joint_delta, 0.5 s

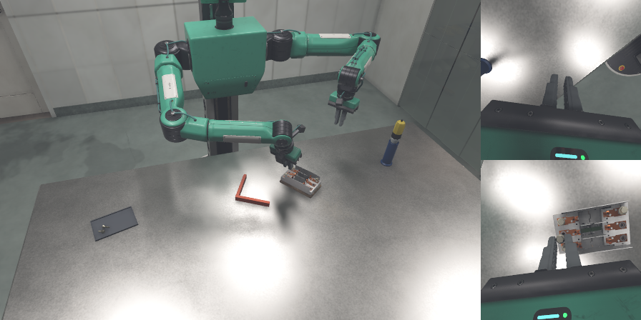R joints 78 6 -86 78 -85 78 123, 558 134 78, -21 28 -94, 80 60 0, 14. L joints 82 81 -81 125 90 -92 -11, 434 402 152, 0 0 -100, -81 -58 1, 11. Torso joints 559. Base. Camera 1457 -287 943, -74 19 -65, 25 97 -1

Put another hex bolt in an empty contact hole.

R493495496491496492500495 B500500500
